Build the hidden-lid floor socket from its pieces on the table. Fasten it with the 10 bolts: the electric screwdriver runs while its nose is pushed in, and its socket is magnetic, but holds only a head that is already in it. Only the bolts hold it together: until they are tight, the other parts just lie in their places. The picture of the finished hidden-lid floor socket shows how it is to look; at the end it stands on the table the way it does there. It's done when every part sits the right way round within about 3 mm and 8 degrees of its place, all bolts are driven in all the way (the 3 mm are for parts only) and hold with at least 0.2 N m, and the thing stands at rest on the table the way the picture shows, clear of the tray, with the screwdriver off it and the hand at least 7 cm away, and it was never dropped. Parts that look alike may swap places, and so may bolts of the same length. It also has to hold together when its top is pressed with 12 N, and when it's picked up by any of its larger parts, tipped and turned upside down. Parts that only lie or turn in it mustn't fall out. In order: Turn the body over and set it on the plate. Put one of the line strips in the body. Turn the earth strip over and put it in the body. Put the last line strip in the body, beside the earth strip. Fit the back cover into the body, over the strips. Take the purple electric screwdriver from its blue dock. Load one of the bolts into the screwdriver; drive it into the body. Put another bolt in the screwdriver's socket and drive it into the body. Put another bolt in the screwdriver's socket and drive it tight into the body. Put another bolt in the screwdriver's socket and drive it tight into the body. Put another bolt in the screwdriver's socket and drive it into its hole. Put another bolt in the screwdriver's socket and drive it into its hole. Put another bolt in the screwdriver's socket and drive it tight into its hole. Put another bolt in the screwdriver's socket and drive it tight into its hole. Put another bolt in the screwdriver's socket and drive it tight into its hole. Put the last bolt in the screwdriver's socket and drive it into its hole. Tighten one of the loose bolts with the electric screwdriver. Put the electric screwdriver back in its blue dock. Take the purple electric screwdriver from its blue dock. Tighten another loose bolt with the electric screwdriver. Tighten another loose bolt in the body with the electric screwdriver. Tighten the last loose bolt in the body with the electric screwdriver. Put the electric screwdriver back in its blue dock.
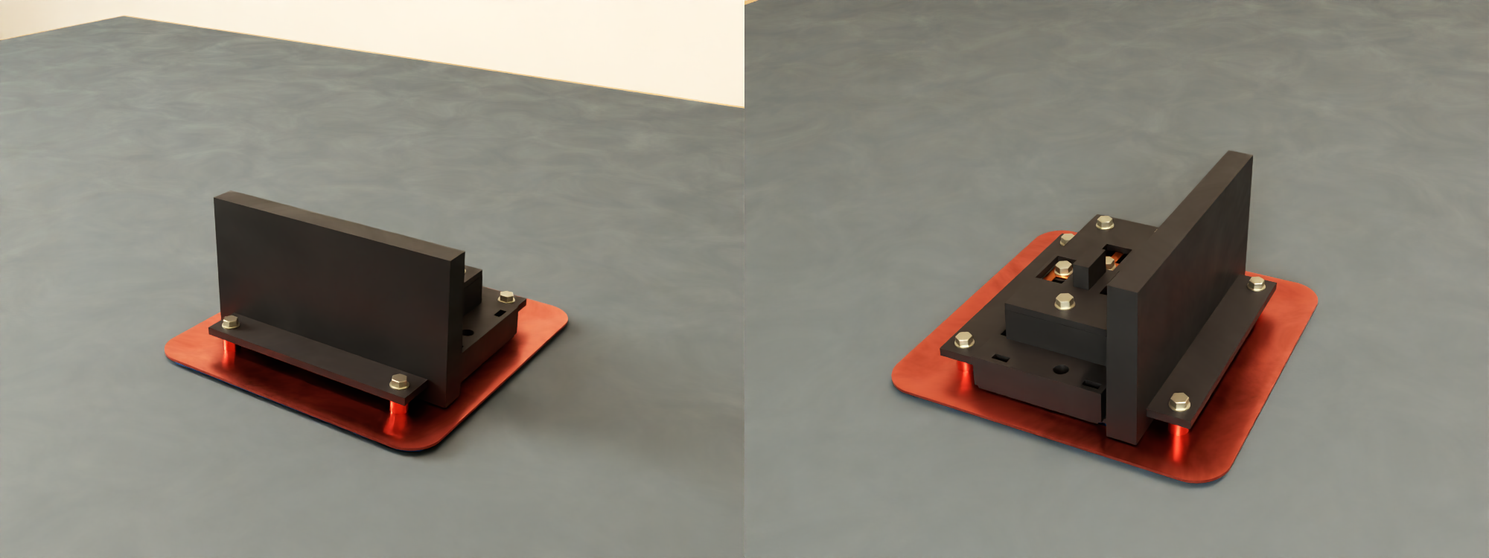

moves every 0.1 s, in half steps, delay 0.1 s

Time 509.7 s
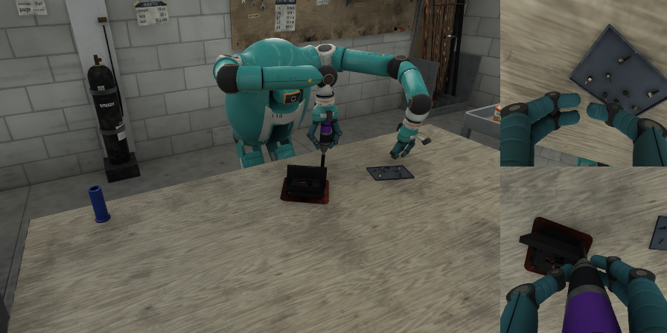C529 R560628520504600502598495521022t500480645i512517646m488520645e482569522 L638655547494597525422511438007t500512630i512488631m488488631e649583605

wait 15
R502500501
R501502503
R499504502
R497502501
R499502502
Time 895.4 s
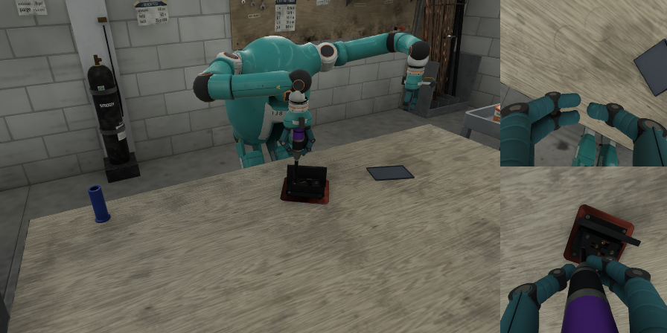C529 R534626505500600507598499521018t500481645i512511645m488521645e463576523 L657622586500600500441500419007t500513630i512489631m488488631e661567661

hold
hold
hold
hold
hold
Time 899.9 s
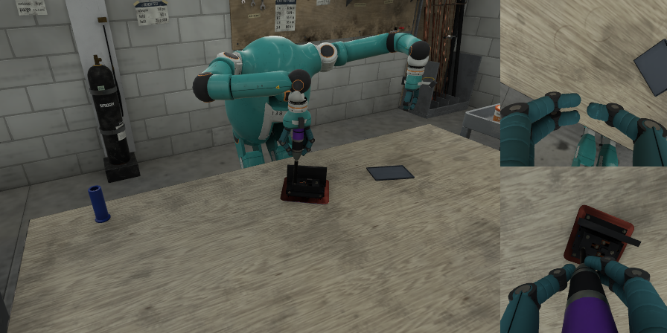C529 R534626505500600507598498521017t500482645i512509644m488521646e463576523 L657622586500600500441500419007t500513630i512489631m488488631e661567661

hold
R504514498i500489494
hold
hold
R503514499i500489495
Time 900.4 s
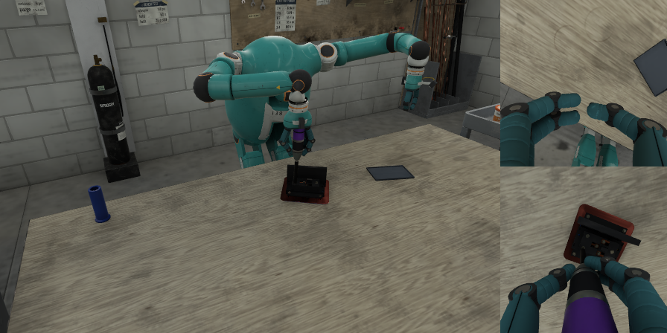C529 R534626505500600507598499521017t500482645i512509643m488521646e463576523 L657622586500600500441500419007t500513630i512489631m488488631e661567661

R504512500
hold
R503514499i500490495
R500514500
R499514502
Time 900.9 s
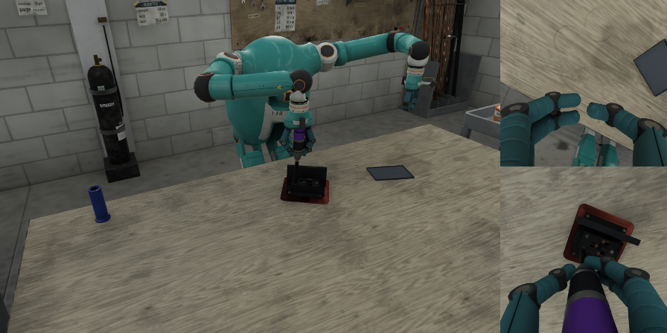C529 R534626505500600507598499521017t500481645i512509644m488521646e464576523 L657622586500600500441500419007t500513630i512489631m488488631e661567661

Rm500474488
R500514500
hold
hold
hold
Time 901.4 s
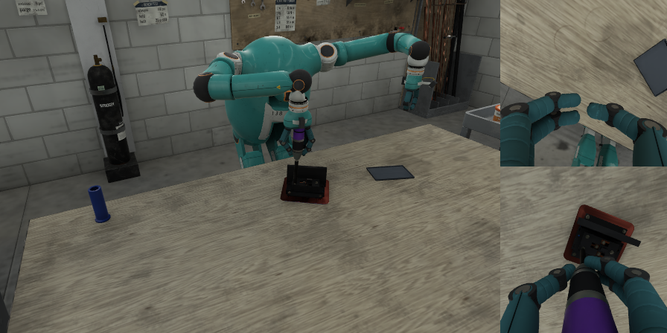C529 R534626506500600507598499521016t500482645i512509644m488521646e463576523 L657622586500600500441500419007t500513630i512489631m488488631e661567661

hold
Ri500491496e517608503
Rm500473488
Ri500487493m500476490
R499512497
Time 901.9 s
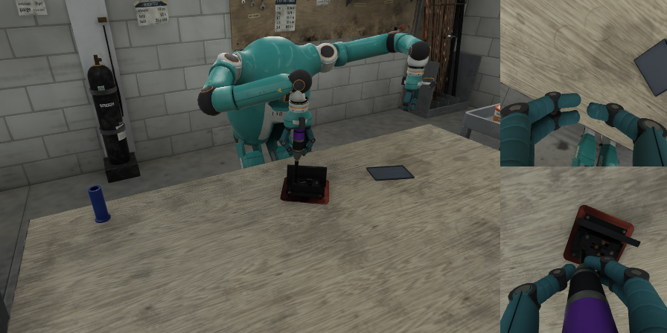C529 R534626505500600507598499521016t500482645i512509644m488521646e465587523 L657623586499600500441500419007t500513630i512489631m488488631e661567661

hold
Ri500488493m500475490
hold
hold
hold
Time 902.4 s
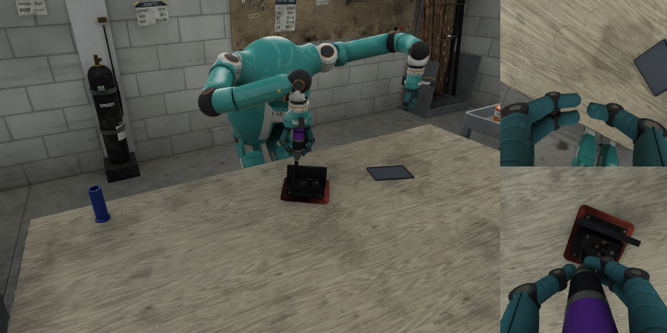C529 R534626505500600507598499521016t500482644i512508643m488521646e466589523 L657622586500600500441500419007t500513630i512489631m488488631e661567661

hold
Ri500489494
hold
hold
hold
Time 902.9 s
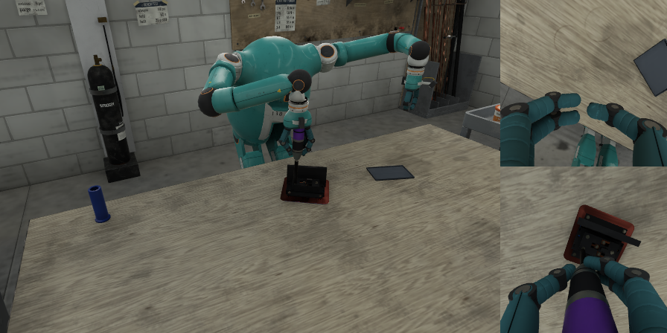C529 R534626505500600507598499521016t500482644i512508643m488521646e466589523 L657622586500600500441500419007t500513630i512489631m488488631e661567661

hold
hold
hold
hold
hold
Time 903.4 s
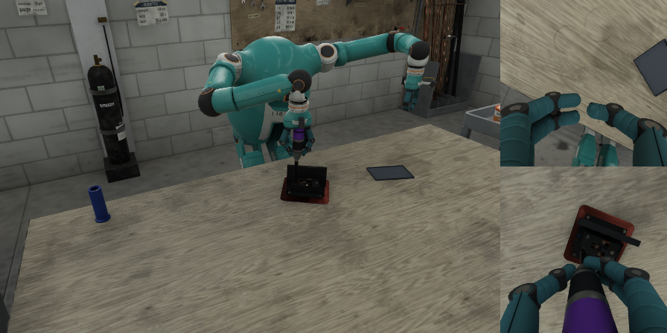C529 R534626505500600507598499521016t500482644i512508643m488521646e466589523 L657622586500600500441500419007t500513630i512489631m488488631e661567661

Rm500475489
hold
hold
hold
hold
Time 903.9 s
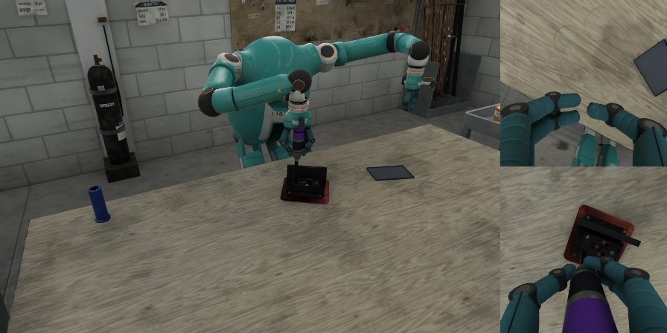C529 R534626505500600507598499521016t500482644i512508643m488521646e466589523 L657622586500600500441500419007t500513630i512489631m488488631e661567661

hold
Ri500490495
hold
hold
hold
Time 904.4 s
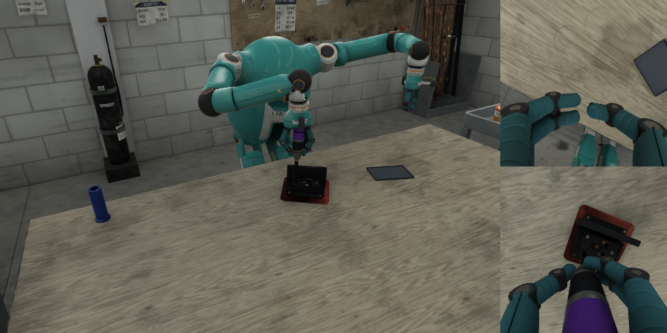C529 R534626505500600507598499521016t500482644i512508643m488521646e466589523 L657622586500600500441500419007t500513630i512489631m488488631e661567661

hold
hold
hold
hold
Rm500474489
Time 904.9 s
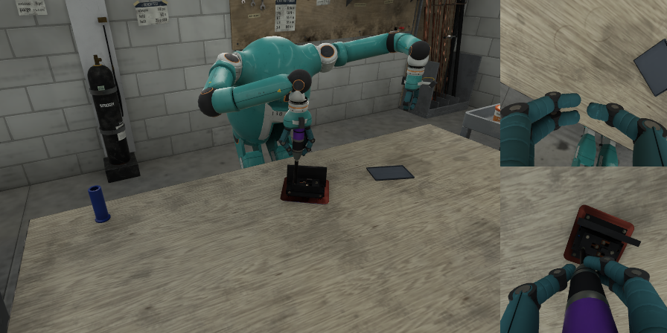C529 R534626505500600507598499521016t500482644i512508643m488521646e466589523 L657622586500600500441500419007t500513630i512489631m488488631e661567661

hold
hold
hold
hold
hold
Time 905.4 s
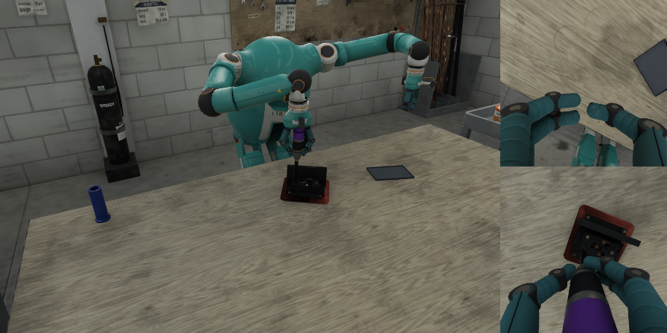C529 R534626505500600507598499521016t500482644i512508643m488521646e466589523 L657622586500600500441500419007t500513630i512489631m488488631e661567661

hold
hold
hold
hold
hold
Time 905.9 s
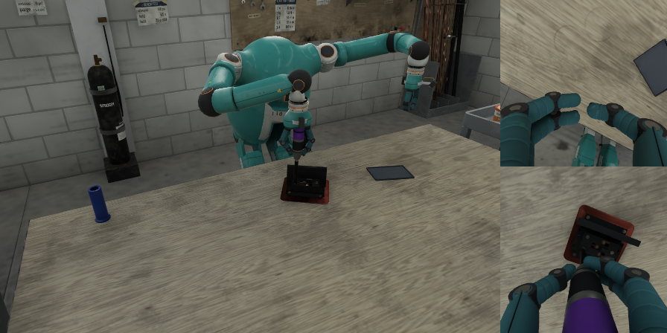C529 R534626505500600507598499521016t500482644i512508643m488521646e466589523 L657622586500600500441500419007t500513630i512489631m488488631e661567661

hold
hold
hold
hold
Ri500491496
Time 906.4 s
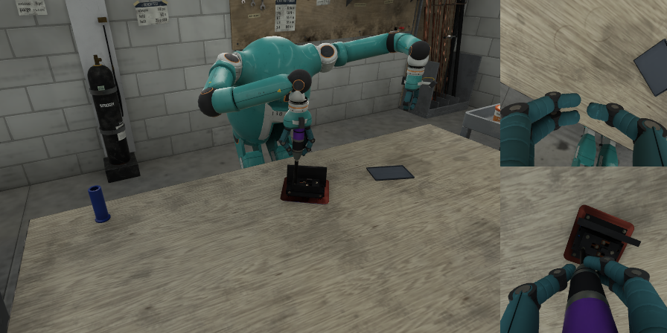C529 R534626505500600507598499521016t500482644i512508643m488521646e466589523 L657622586500600500441500419007t500513630i512489631m488488631e661567661

hold
hold
hold
hold
hold
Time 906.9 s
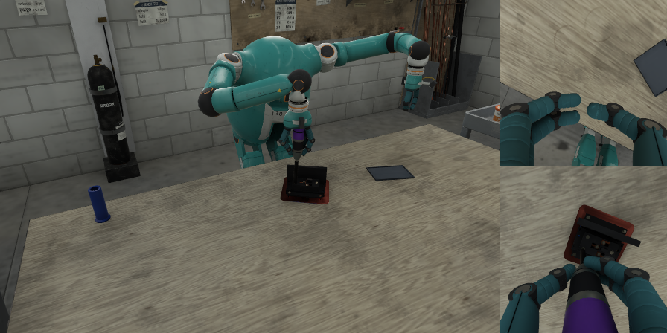C529 R534626505500600507598499521016t500482644i512508643m488521646e466589523 L657622586500600500441500419007t500513630i512489631m488488631e661567661

hold
Rm500474488
hold
hold
hold
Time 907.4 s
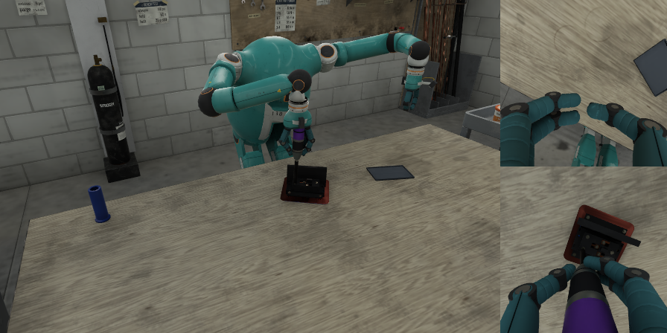C529 R534626505500600507598499521016t500482644i512508643m488521646e466589523 L657622586500600500441500419007t500513630i512489631m488488631e661567661

hold
hold
hold
hold
hold
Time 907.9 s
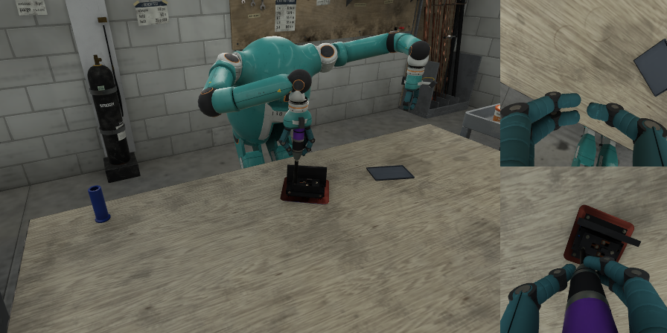C529 R534626505500600507598499521016t500482644i512508643m488521646e466589523 L657622586500600500441500419007t500513630i512489631m488488631e661567661

R498512496
R495514497
hold
R499512497
R503512495
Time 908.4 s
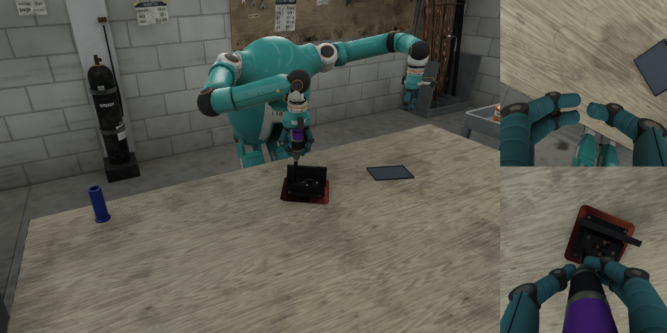C529 R533626505500600507598498521016t500482644i512508643m488522646e465589523 L657622586500600500441500419007t500513630i512489631m488488631e661567661

R504512493
Rm500473488
R504512498
R507512499i500492496m500474488
R506506501m500473488
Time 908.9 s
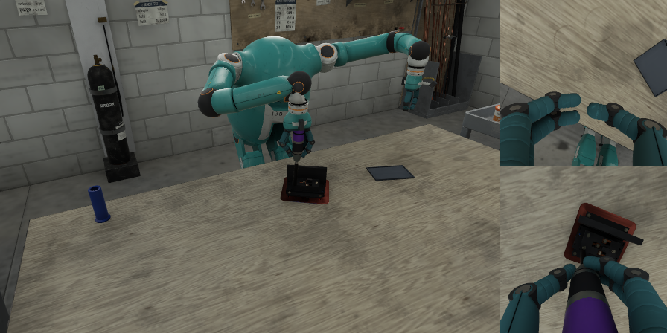C529 R534627504500600507598499521016t500482644i512508643m488521646e466589523 L657622586499600500441500419007t500513630i512489631m488488631e661567661

R504508500
R504510500
R504510505
R502510505
R501512503t500527485
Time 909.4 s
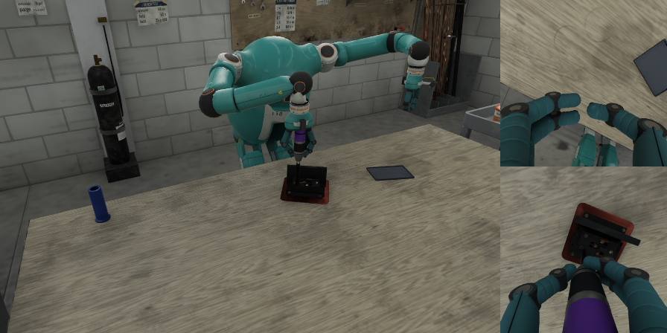C529 R535628505500600506598498521015t500482644i512508643m488522646e466589523 L657622586500600500441500419007t500513630i512489631m488488631e661567661

R497512501m500472487
R495512502
R494512503
R495512504t500529484i500489496m500469486
R496512502
